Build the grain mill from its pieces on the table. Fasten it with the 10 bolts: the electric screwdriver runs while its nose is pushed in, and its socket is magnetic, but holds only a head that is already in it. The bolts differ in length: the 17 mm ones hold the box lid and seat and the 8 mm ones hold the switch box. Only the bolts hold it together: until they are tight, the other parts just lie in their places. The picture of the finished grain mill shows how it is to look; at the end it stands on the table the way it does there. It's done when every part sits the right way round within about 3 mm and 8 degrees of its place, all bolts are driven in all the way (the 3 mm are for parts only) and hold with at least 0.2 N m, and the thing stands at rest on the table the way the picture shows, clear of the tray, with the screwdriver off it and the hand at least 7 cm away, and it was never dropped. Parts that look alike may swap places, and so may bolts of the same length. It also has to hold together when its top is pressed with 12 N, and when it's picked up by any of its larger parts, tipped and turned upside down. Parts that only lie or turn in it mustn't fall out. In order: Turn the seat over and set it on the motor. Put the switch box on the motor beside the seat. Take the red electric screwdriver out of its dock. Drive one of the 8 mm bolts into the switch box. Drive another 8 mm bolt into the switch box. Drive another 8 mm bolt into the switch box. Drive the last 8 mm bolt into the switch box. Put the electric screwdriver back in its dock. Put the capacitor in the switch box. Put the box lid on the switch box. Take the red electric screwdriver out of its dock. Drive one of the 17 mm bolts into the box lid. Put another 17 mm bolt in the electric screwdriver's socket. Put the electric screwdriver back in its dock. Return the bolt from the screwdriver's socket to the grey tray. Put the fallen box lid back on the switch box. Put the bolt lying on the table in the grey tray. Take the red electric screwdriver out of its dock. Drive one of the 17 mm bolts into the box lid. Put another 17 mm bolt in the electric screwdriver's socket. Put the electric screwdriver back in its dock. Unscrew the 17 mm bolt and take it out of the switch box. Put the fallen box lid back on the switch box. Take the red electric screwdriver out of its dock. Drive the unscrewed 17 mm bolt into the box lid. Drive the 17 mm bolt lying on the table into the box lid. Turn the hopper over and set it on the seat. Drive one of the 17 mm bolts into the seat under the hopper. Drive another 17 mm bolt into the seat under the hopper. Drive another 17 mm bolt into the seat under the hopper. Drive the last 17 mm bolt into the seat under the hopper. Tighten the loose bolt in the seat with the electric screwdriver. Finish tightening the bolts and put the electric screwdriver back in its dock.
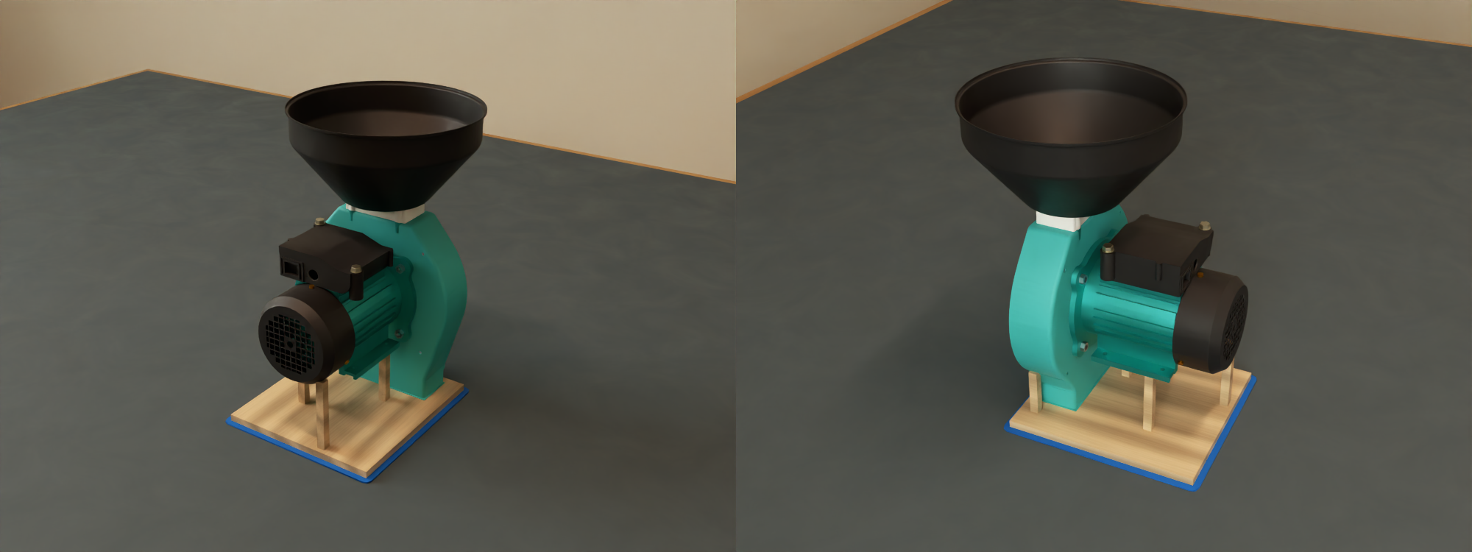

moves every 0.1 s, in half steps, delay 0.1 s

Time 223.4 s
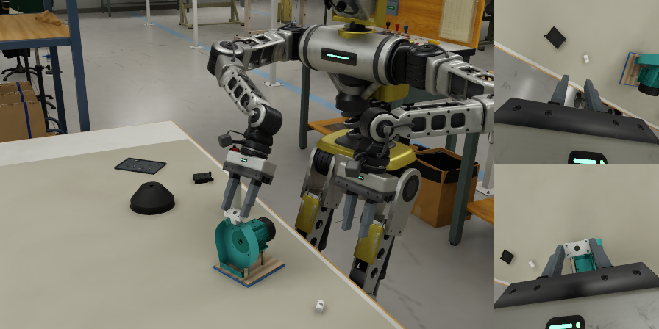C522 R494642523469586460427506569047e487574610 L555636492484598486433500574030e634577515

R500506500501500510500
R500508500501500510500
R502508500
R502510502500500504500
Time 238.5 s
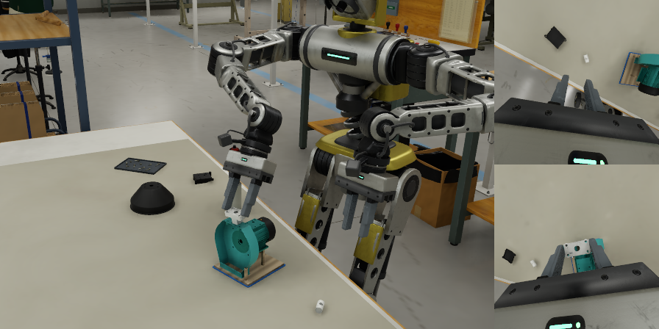C522 R494641523471586459427508568047e486575611 L555635492484598486433500574030e634577515

R492512499501500506500
R494512501501502510500
R496512500501502510500
R496514500503502510500e513496490
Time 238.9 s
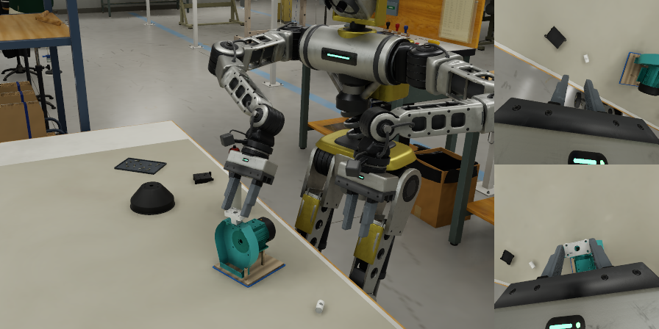C522 R494641523466584458427505568047e487574610 L555635492484598486433500574030e634577515

R498516500503500510500 Le500508500
R498518500501500510500
R498518500
R500514498502500504500
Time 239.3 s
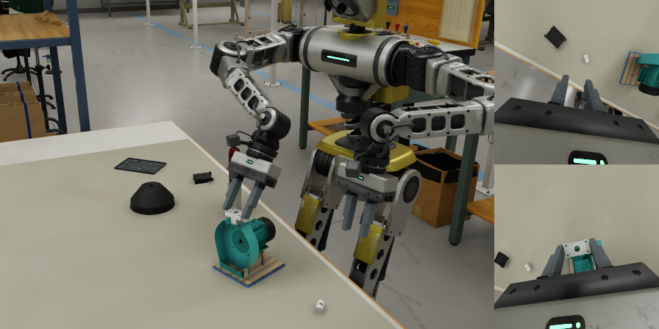C522 R495642523461582458427500568047e488574609 L555635492484598486433500574030e634578515

Re511500493
R500516498 Le500500500
R500516500500500500500e504504498
Le500506500
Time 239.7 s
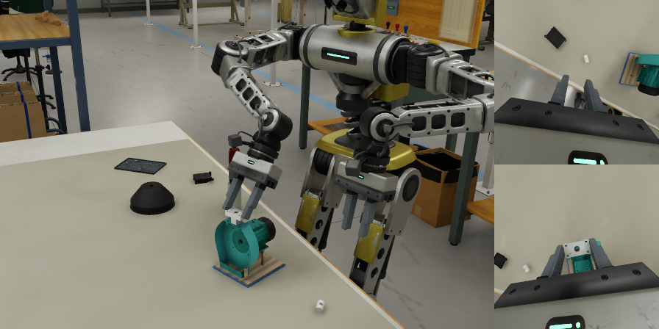C522 R495642523460581458427499568047e489574608 L555636492484598486433500574030e634577515

R500510498
hold
hold
hold
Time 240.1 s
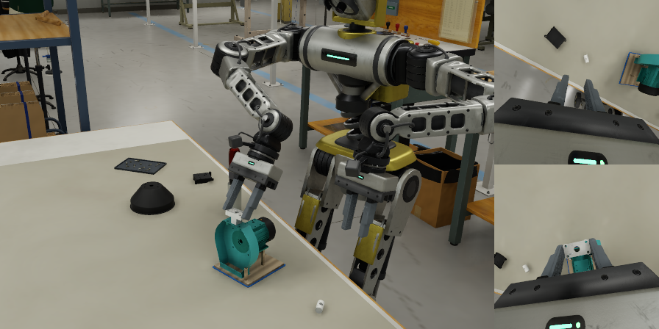C522 R495643523460582458427499568047e489574608 L555635492484598486433500574030e634578515

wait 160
R500508498502500500490
R500506498
R500502498
R500498498
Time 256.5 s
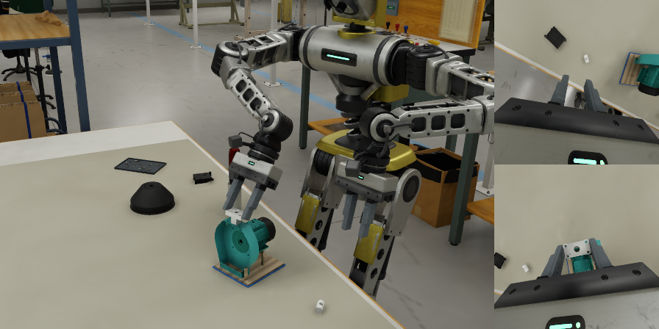C522 R495643523459582459427498568047e489574608 L555635492484598486433500574030e634578515

R500494498504500496500
R500494496505500493500
R500498498507502493500
R500500500505502495500
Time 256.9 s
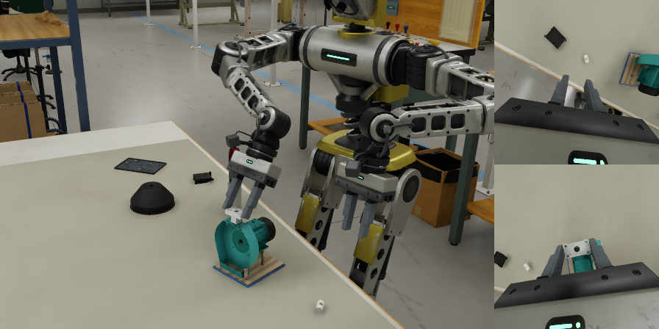C522 R495642523463585463427499569047e490574608 L555636492484598486433500574030e634578515

hold
R500502500502500500500
hold
hold
